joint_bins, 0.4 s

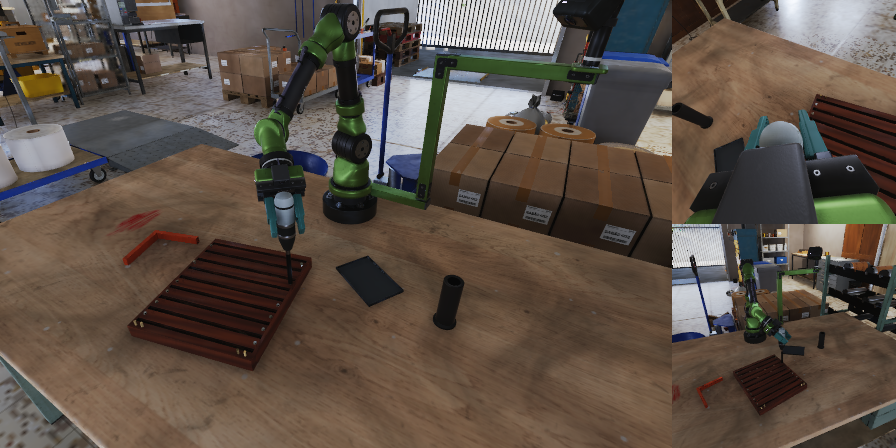R joints 19 5 12 129 71 46 -130, 418 88 201, 58 58 -58, 71 -70 0, 41. Camera 871 459 586, -72 -42 -54, -51 86 1

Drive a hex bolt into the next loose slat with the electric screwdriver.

128 128 128 127 127 128 129 86
